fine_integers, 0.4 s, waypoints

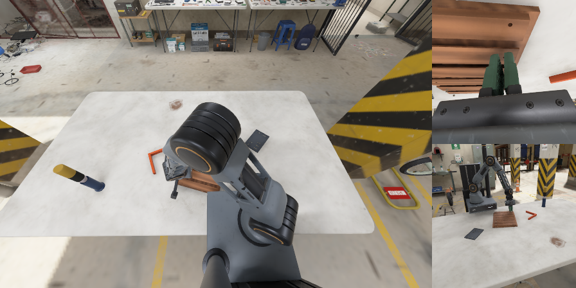R 290 313 51, 31 -2 -95, 3 100 -1, 6. Base. Camera 10 165 733, 55 -2 -83, -3 -100 0
28995,31260,5061,380,28300,-271,606,0,0,0

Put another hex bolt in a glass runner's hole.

29116,31279,4659,387,28308,-233,6,-1,0,-1
